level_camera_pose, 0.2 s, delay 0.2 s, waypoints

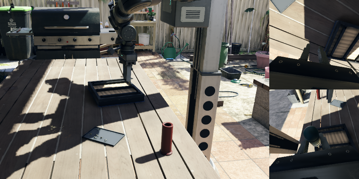R -19 319 1444, 31 63 -71, -92 -1 -40, 36. L -30 362 1161, 0 100 0, -35 0 94, 28. Base. Camera 543, 1 34 94, 100 -2 0
R495580611531563429408499460036 L492591540500600500465500594028 B500500500

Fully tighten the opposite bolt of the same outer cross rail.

R496581611531563429409499459000 L492591540500600499466500594028 B500500499
